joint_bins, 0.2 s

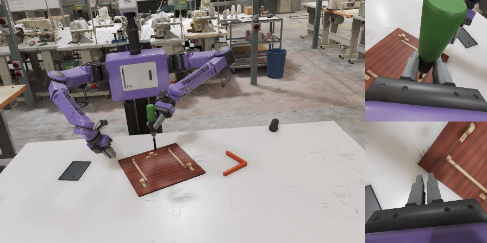R joints 105 36 52 74 -14 -85 69, 543 -189 828, -27 40 -88, 47 85 24, 11. L joints 109 49 59 126 23 27 65, 511 17 931, 56 -67 -49, -77 -64 0, 31. Torso joints 676. Base. Camera 1825 -63 1562, -89 15 -43, 20 98 -7

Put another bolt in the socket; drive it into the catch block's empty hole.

136 143 126 149 101 140 110 30 124 128 129 127 124 128 129 0 129 128 128 128
